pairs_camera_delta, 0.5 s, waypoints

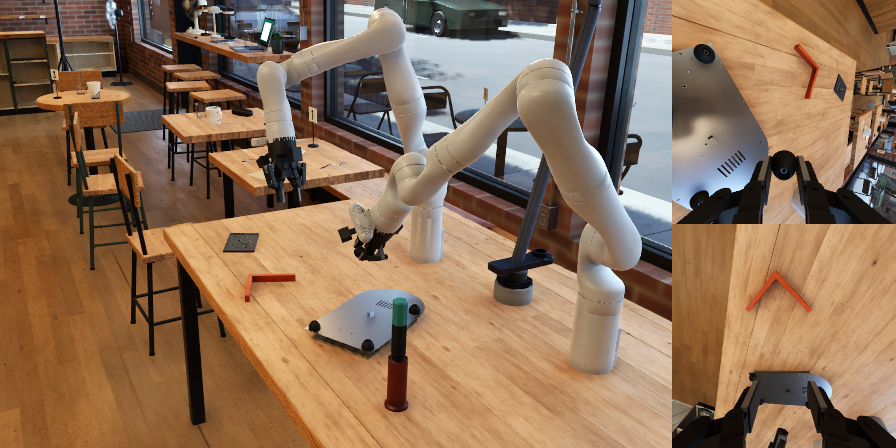R -123 -75 1786, 13 99 3, 67 -12 73, 50. L 64 56 1618, -29 47 83, -33 -87 38, 26. Camera 1576, 0 -94 -35

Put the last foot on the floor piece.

R: position x=-67 y=+3 z=+129 rotation rx=+5.8 ry=-12.5 rz=+1.6 | L: position x=+7 y=+43 z=+106 rotation rx=-31.2 ry=+5.4 rz=-14.5 grip=-26
